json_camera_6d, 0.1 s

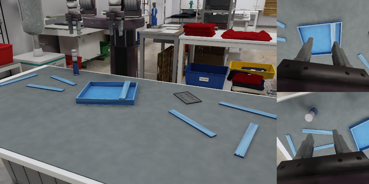R -419 -396 1549, 1 92 39, 91 15 -39, 50. L -130 -343 1362, 0 92 38, 93 13 -33, 50. Base. Camera 532, 0 -92 -38
{"right": {"position": [-0.419, -0.396, 1.549], "rotation": [0.415, -0.358, 0.836, 0.910, 0.153, -0.386], "gripper": 0.050}, "left": {"position": [-0.130, -0.343, 1.362], "rotation": [0.358, -0.360, 0.862, 0.934, 0.134, -0.332], "gripper": 0.050}, "base": [0.000, 0.000, 0.000]}

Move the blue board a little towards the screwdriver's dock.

{"right": {"position": [-0.457, -0.371, 1.558], "rotation": [0.431, -0.346, 0.833, 0.902, 0.164, -0.399], "gripper": 0.050}, "left": {"position": [-0.120, -0.296, 1.354], "rotation": [0.309, -0.360, 0.880, 0.951, 0.113, -0.288], "gripper": 0.050}, "base": [0.000, 0.000, 0.000]}
